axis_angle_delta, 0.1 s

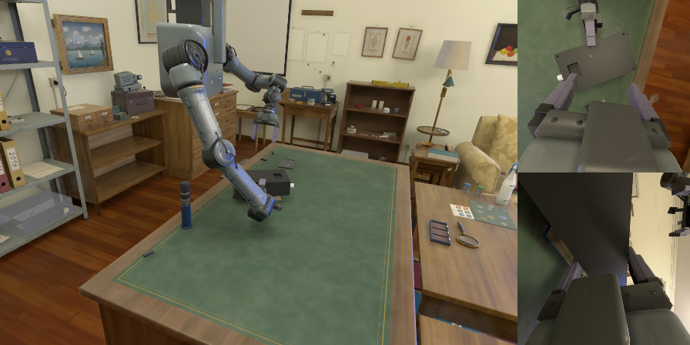R 309 14 79, -5 100 2, 0 -2 100, 79. L 285 146 289, -9 -45 -89, -98 19 0, 94. Base. Camera 469 -1333 750, -12 91 -40, 99 15 5

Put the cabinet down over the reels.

right position: 0.0 0.0 -0.1; rotation: -0.97 0.25 0.00 0.5; gripper: 9.4
left position: 0.0 0.0 0.0
